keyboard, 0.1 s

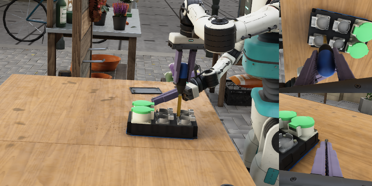R 94 536 1769, -88 31 -37, -39 1 92, 3. L 178 404 1639, -5 99 13, -95 -1 -31, 36. Base. Camera 1363, 2 27 96, 100 -6 0

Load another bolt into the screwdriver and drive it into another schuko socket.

R> a3 s1 x3 L> x10
